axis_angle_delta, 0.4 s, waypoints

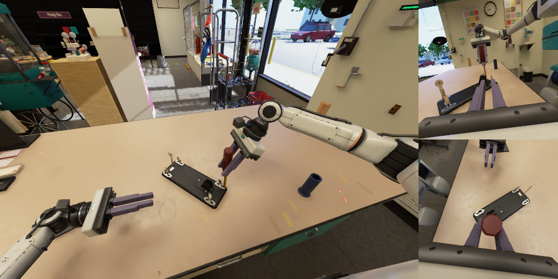R 461 -156 150, -1 50 -87, 100 1 0, 30. L 429 118 113, 2 -100 -5, -100 -2 0, 16. Base. Head -14 40. Camera 152 -21 570, 75 -19 -64, -25 -97 0

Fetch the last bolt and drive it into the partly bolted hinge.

right position: -0.1 0.0 -0.3; rotation: 0.09 0.33 0.94 0.7; gripper: 0.0
left position: 0.0 0.0 0.0; rotation: 0.99 -0.10 0.06 0.2
base: 0.0 0.0 0.0
head: 0.2 0.0
